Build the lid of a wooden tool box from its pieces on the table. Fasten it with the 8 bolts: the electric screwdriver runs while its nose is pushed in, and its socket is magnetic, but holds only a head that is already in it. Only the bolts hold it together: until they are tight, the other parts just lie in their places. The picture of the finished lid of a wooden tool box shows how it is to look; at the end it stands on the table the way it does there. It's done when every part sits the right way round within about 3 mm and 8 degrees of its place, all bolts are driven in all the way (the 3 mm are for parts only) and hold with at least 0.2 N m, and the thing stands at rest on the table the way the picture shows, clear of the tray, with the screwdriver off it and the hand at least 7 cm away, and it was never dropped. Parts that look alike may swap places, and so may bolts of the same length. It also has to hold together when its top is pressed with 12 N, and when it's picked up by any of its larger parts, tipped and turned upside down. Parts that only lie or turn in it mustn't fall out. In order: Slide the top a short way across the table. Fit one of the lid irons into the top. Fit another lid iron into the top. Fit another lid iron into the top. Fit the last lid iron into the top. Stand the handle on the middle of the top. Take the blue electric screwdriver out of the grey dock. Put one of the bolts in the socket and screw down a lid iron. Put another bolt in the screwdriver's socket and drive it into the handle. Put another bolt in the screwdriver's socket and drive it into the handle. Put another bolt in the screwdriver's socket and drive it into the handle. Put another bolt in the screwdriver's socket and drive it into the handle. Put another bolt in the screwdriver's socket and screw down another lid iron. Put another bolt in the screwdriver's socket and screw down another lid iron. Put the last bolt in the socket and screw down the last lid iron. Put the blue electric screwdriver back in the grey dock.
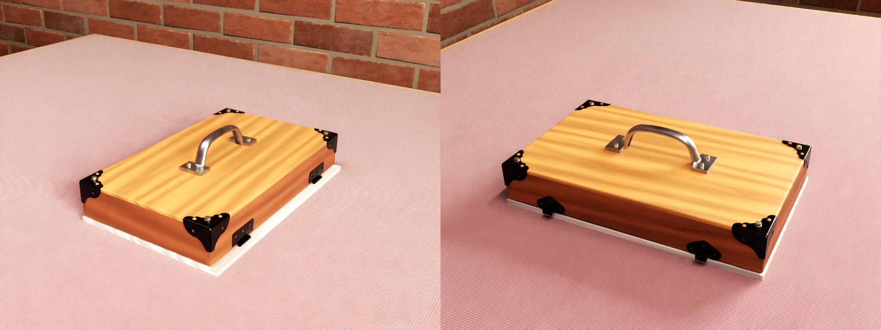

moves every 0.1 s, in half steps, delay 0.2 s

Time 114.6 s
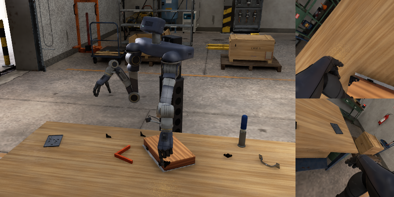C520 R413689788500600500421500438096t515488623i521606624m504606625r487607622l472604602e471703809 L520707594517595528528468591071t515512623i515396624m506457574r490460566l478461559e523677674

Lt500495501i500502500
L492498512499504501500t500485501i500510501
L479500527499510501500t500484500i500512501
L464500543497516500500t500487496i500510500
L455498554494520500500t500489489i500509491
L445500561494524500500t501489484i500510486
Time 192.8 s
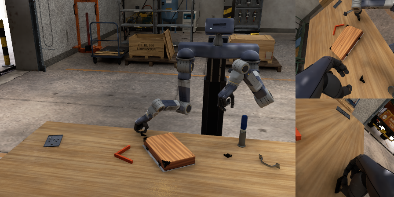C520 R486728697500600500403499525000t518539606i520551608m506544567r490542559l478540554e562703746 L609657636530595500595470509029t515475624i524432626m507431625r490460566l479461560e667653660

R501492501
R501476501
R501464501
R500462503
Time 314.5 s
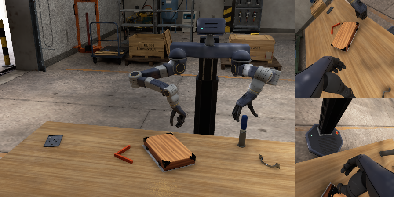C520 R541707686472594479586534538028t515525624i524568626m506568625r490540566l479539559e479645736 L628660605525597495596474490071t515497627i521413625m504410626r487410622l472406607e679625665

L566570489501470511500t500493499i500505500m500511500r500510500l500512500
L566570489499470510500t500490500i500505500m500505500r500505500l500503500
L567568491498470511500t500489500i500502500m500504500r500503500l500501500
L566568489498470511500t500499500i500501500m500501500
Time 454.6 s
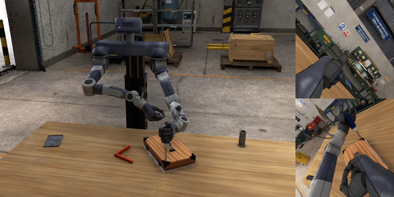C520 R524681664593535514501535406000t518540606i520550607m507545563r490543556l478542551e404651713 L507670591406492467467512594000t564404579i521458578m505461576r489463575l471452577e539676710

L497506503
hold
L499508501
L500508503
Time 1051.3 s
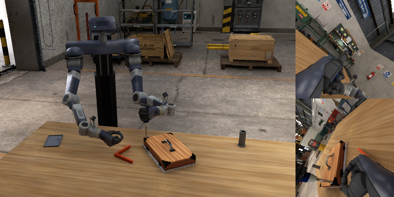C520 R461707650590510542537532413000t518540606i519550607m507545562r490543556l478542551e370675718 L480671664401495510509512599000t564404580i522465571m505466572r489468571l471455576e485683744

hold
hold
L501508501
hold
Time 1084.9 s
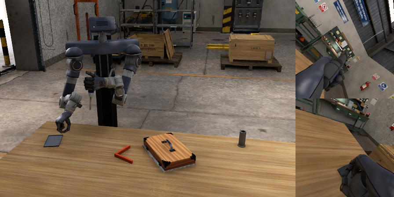C520 R367715676513596475428492431000t517539606i519552608m507545563r490543556l478542551e347700771 L401623668401484501499511599000t564404580i522467568m505467571r489468570l471455576e448687753

R541482496486470482500
R540484498488470481500e496498523 L500494506
R537486498489470479500 L499494507
R533486500490470481500
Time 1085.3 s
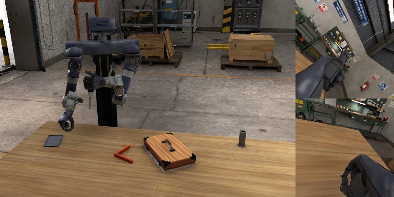C520 R377711674532590471445493417000t517539606i519552608m507545563r490543556l478542551e349701778 L401622668401484501499511599000t564404580i522467568m505467571r489468570l471455576e447686753

R530486503492470479500 L499496504
R529488504492472476500 L500496506
R530488505493472475500 L499494507
R530488505493472475500 L499494507
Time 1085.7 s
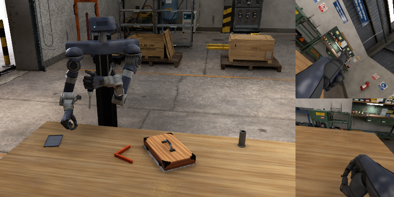C520 R385708674552582475464495407000t517539606i519552608m507545563r490543556l478542551e342699780 L400621669401484501499511599000t564404580i522467568m505467571r489468570l471455576e447686753

R529488504494472476500 L500494506
R529488504496472475500 L500494506
R530490505496472472500 L500494506
R529490507496474472500 L500494506
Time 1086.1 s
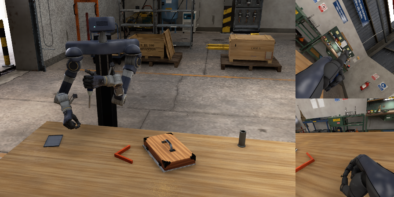C520 R392706675570569485483496401000t517539606i519552608m507545563r490543556l478542551e332694779 L400621670401484501499511599000t564404580i522467568m505467571r489468570l471455576e447686753

R527490508497474473500 L500494506499500499500
R529490507498474472500 L500494506
R527490506498474472500 L500496506
R529490507498474472500 L500496506
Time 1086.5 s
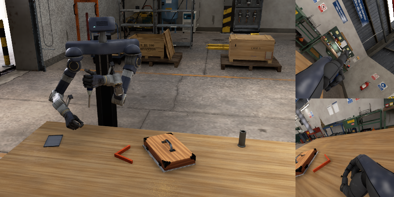C520 R398703677585553499502496400000t517539606i519552608m507545563r490543556l478542551e327691776 L399620670401484501499512599000t564404580i522467568m505467571r489468570l471455576e447686753

R530490505498476472500 L500496506
R531492504501476472500 L500494506
R533494505501474472500 L500494506
R533494505501474472500 L500496506
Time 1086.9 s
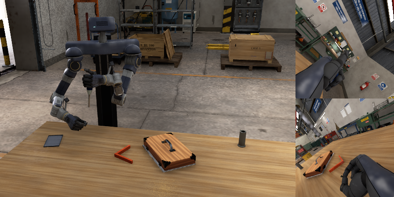C520 R404701678592534516520493402000t517539606i519552608m507545563r490543556l478542551e331693770 L399619671401484501499512599000t564404580i522467568m505467571r489468570l471455576e446686753

R531496504504476471500 L500496506
R533496502504476471500
R534496501503476473500
R536496502504476474500 L502496504
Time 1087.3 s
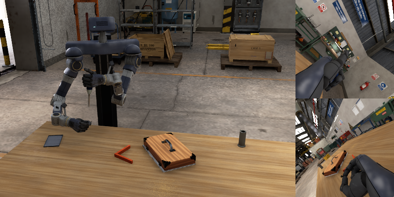C520 R411700679593513535536489407000t517539606i519552608m507545563r490543556l478542551e335694760 L399619671401484501499512599000t564404580i522467568m505467571r489468570l471455576e446686753

R537498501506476476500 L500496506
R535500499506478476500 L500494506
R533500500506480478500
R527498500505484483500 L499496504
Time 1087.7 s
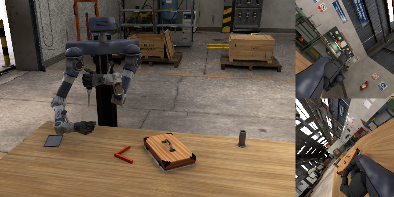C520 R418699679586495551550484415000t517540606i519551608m507545563r490543556l478542551e340692747 L398619671401484501499512599000t564404580i522467568m505467571r489468570l471455576e446686753

R524498500504486487500 L500496506
R520498502502488489500 L500496506
R516496501502492491500 L500496506
R511498502503494494500
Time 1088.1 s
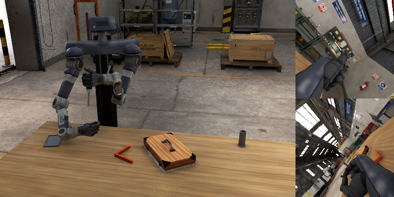C520 R423698679578484560557481420000t517540606i519551608m507545563r490543556l478542551e347689738 L398618672401484501499512599000t564404580i522467568m505467571r489468570l471455576e446686753

R506498503
hold
hold
Rt500504497
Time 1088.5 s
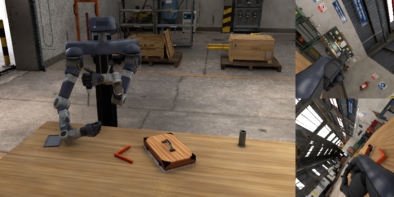C520 R424698679576481562559480422000t517540606i519551608m507545563r490543556l478542551e349688736 L398618672401484501499512599000t564404580i522467568m505467571r489468570l471455576e446686753

hold
hold
hold
hold
hold
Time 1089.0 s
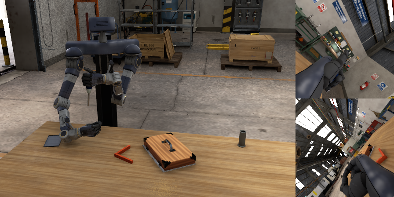C520 R424698679576481562559480422000t516540605i519552608m507545563r490543556l478542551e349688736 L398618672401484501499512599000t564404580i522467568m505467571r489468570l471455576e446686753

hold
Rt501504498
hold
hold
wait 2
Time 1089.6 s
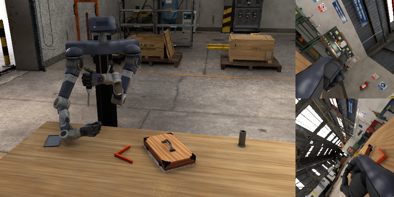C520 R424698679576481562559480422000t517540605i519552608m507545563r490543556l478542551e349688736 L398618672401484501499512599000t564404580i522467568m505467571r489468570l471455576e446686753

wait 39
L503504511497504497500
L507514522494510492500
L513526533491514489500
L515532540489518488500
L516542549486522485500
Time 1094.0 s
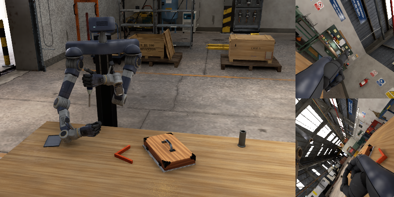C520 R424698679576481562559480422000t517540605i519552608m507545563r490543556l478542551e349688736 L399622676401488508506515599000t564404580i522467568m505467571r489468570l471455576e448688754

L516546554485526484500i500498494
L517548556485528484500
L516546554485526484500
L514544545486522485500e510508509
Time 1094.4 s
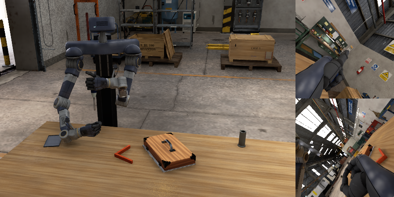C520 R424698679576481562559480422000t517540605i519552608m507545563r490543556l478542551e349688736 L402633687403500526525523594000t564404580i522467568m505467571r489468570l471455576e454692757

L511542536489518488500
L507542522494512492500
L505540510
L504534504
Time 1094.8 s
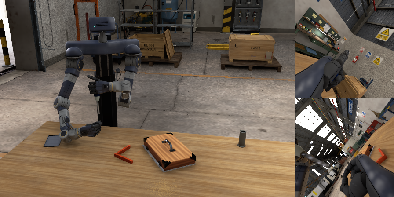C520 R424698679576481562559480422000t517540605i519552608m507545563r490543556l478542551e349688736 L405643695408510537539527588000t564404580i522467568m505467571r489468570l471455576e456694761

L503526503
L501514501
L500504503497500497500
hold
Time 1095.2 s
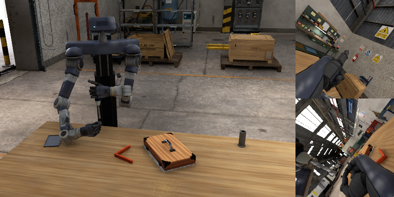C520 R424698679576481562559480422000t517540605i519552608m507545563r490543556l478542551e349688736 L405649695408510538539527588000t564404580i522467568m505467571r489468570l471455576e457695764

hold
Rt501504499
hold
Ri501496497
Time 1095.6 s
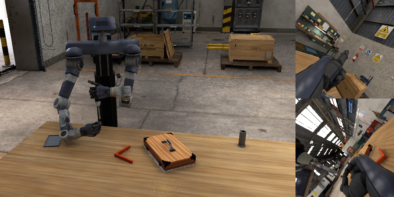C520 R424698679576481562559480422000t517540605i519552608m507545563r490543556l478542551e349688736 L405649695408511538539528588000t564404580i522467568m505467571r489468570l471455576e457695764

hold
hold
hold
hold
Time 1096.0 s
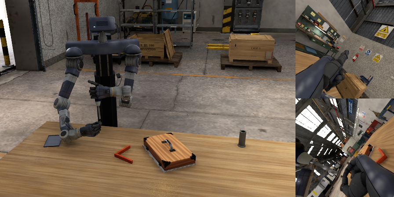C520 R424698679576481562559480422000t517540606i519552608m507545563r490543556l478542551e349688736 L405649695408511538539528588000t564404580i522467568m505467571r489468570l471455576e457695763

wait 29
Rt501503498
hold
hold
hold
hold
hold
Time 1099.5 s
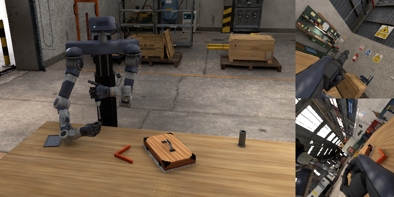C520 R424698679576481562559480422000t517540606i519552608m507545563r490543556l478542551e349688736 L405649695408511538539528588000t564404580i522467568m505467571r489468570l471455576e457695763

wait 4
R500498503503500503500e506506505 L503496497503500500500
R500500503509500505500 L504494487509500502500
R500500506515500508500 L505492480512500505500
R500500506516500509500e495510517 L505490480513500504500
R499498504519500509500 L505490480513500504500
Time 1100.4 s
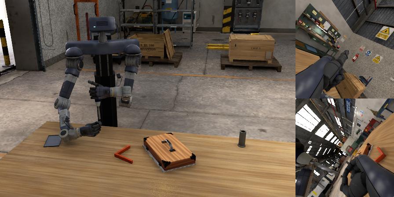C520 R424698679577480561560487421000t517540606i519552608m507545563r490543556l478542551e348690738 L405648693408507538539523589000t564404580i522467568m505467571r489468570l471455576e457694762

R499498504519500509500 L505490480513500504500
R500500503515500508500 L505490480511500502500
R500498503512500508500 L505492483509500502500
R502500504510500506500 L504494487509500502500
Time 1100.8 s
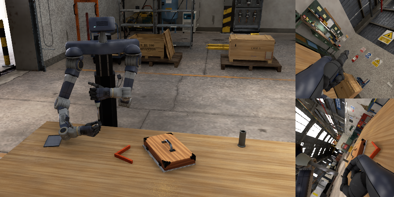C520 R424698679578477558560501420000t517540606i519552608m507545563r490543556l478542551e347691742 L406646688408500539538515591000t564404580i522467568m505467571r489468570l471455576e456692758

R500498503507500504500 L504494490507500501500
R500498503 L501494496503500500500
R502498504501500501500
L500498503
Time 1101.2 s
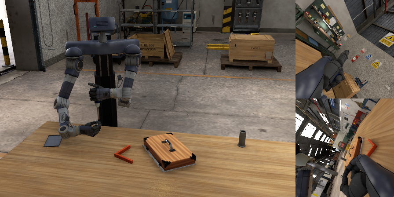C520 R424698679579476557560508420000t517540606i519552608m507545563r490543556l478542551e346692743 L407645685408496539538511592000t564404580i522467568m505467571r489468570l471455576e456691756

hold
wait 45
L503498503500500500500
L511498502
L519498503501500501500
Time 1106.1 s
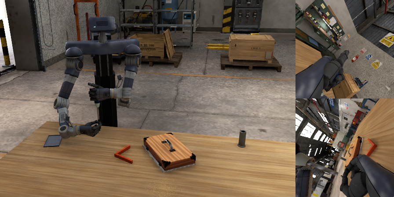C520 R424698679579476557560508420000t517540606i519552608m507545563r490543556l478542551e346692743 L407645685408495539538511592000t564404580i522467568m505467571r489468570l471455576e456691756

hold
L504498504
hold
hold
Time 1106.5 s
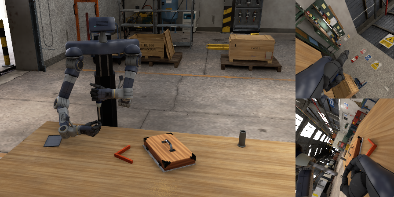C520 R424698679579476557560508420000t517540606i519552608m507545563r490543556l478542551e346692743 L409645685408494539538510592000t564404580i522467568m505467571r489468570l471455576e456691756

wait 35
Rt501503499
hold
hold
Rl500499501
Rm500500501r500499501
Rm500500502r500499502l501499502
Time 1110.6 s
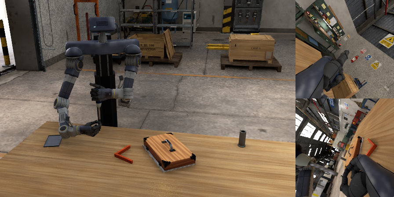C520 R424698679579476557560508420000t517540606i519552608m507545563r490543556l478541551e346692743 L409645685408494539538510592000t564404580i522467568m505467571r489468570l471455576e457691756

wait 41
L503498503
L503504503
L502510504
L502508504
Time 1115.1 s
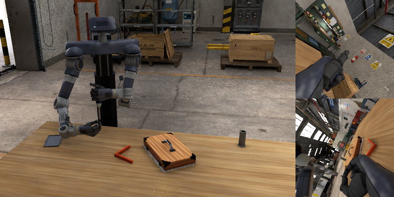C520 R424698679579476557560508420000t517540606i519552608m507545565r490542558l479541553e346692743 L409646685408494539538511592000t564404580i522467568m505467571r489468570l471455576e457692756

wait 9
L500498503
L500500503
L500502503
L501502501
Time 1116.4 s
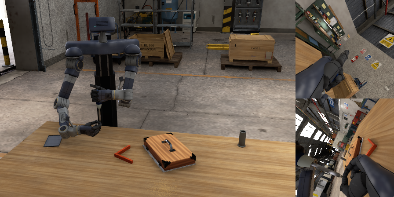C520 R424698679579476557560508420000t517540606i519552608m507545565r490542558l479541553e346692743 L409647685408494539538510592000t564404580i522467568m505467571r489468570l471455576e457692757

L501500501
hold
L500498503
hold
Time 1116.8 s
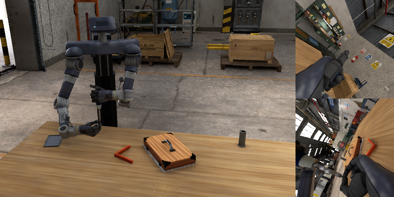C520 R424698679579476557560508420000t517540606i519552608m507545565r490542558l479541553e346692743 L409648685408494539538510592000t564404580i522467568m505467571r489468570l471455576e457692757

L502498504
hold
L502498504
hold
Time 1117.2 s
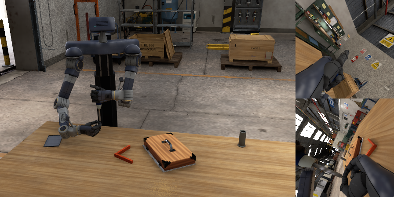C520 R424698679579476557560508420000t517540606i519552608m507545565r490542558l479541553e346692743 L409648685408494539538510592000t564404580i522467568m505467571r489468570l471455576e457692757

Rr500500499l500500499 L499498504
Rm500500499l500501499
Rr500501498 L499498501
Rm500500498l500501499
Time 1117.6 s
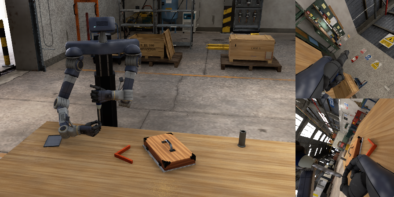C520 R424698679579476557560508420000t517540606i519552608m507545565r490542557l478541552e346692743 L409648685408494539538510592000t564404580i522467568m505467571r489468570l471455576e457692757

L501498501
L504498501
hold
L504498504
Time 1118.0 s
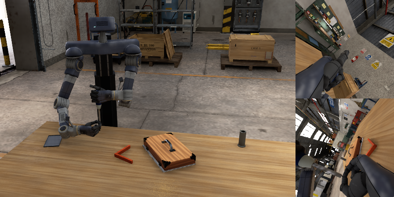C520 R424698679579476557560508420000t517540606i519552608m507545563r490543556l478542551e346692743 L409648685408494539538510592000t564404580i522467568m505467571r489468570l471455576e457692757

hold
L500498503
hold
R500498503
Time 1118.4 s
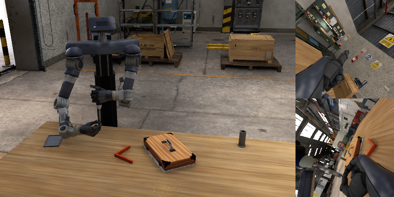C520 R424698679579476557560508420000t517540606i519551608m507545563r490543556l478542551e346692743 L409648685408494539538510592000t564404580i522467568m505467571r489468570l471455576e457692757

hold
hold
L502498504
hold
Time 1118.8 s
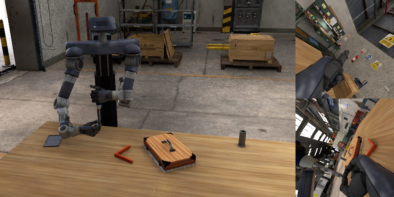C520 R424698679579476557560508420000t518539606i519551607m507545563r490543556l478542551e346692743 L409648685408494539538510592000t564404580i522467568m505467571r489468570l471455576e457692757

Rt500504498
Li500498494
hold
hold
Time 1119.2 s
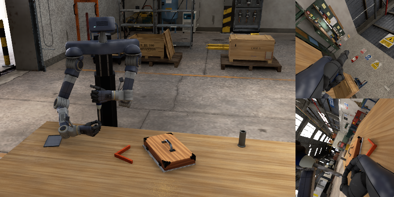C520 R424698679579476557560508420000t517540606i519551607m507545563r490543556l478542551e346692744 L409648685408494539538510592000t564404580i522467568m505467571r489468570l471455576e457692757

L500498503
L500500503
hold
hold
L502494504
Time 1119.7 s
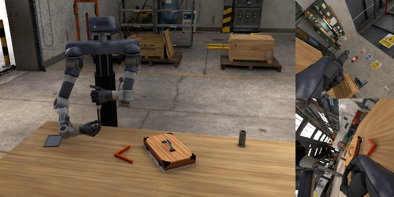C520 R424698679579476556560508420000t517540606i519552608m507545563r490543556l478542551e346692744 L409649685408494539538510592000t564404580i522467568m505467571r489468570l471455576e457692757

L502488504
L500480503
Rt500503499m500500501 L500472503
Rt500504498r500500501l500499501 L502478504
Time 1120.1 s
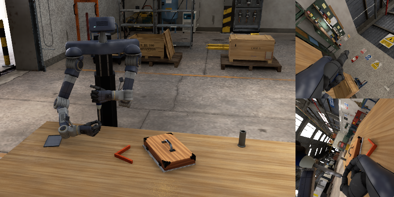C520 R424698679579476557560508420000t517540606i519552608m507545563r490543556l478542551e346692744 L409648685408494539538510592000t564404580i522467568m505467571r489468570l471455576e457692757

Rt501504498r499500500 L502490504
Rl501500500
Rm500500499r500500499l500500499
hold
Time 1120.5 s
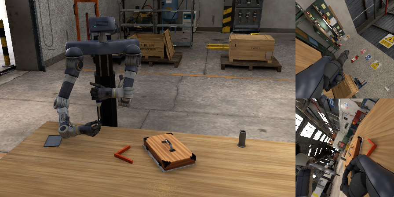C520 R424698679579476557560508420000t517540606i520551607m507545564r489543556l478542551e346692744 L409644685408494539538510592000t564404580i522467568m505467571r489468570l471455576e457691756

hold
hold
hold
Rl501501500
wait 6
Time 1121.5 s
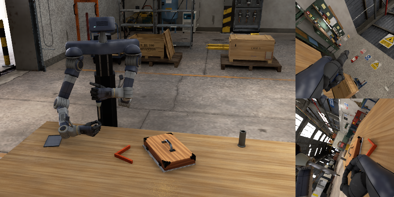C520 R424698679579476557560508420000t517540606i520551607m507545563r490543556l478542551e346692744 L409644685408494539538510592000t564404580i522467568m505467571r489468570l471455576e457691756

hold
hold
hold
hold
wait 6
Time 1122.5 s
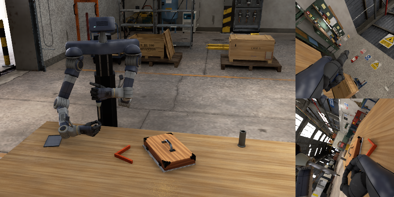C520 R424698679579476557560508420000t517540606i520551607m507545563r490543556l478542551e346692744 L409644685408494539538510592000t564404580i522467568m505467571r489468570l471455576e457691756

hold
hold
hold
hold
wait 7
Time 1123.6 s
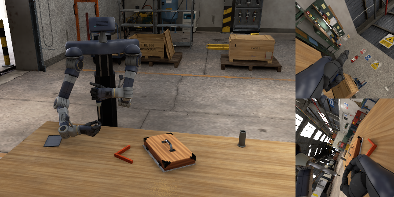C520 R424698679579476557560508420000t517540606i520551607m507545563r490543556l478542551e346692744 L409644685408494539538510592000t564404580i522467568m505467571r489468570l471455576e457691756

hold
hold
hold
hold
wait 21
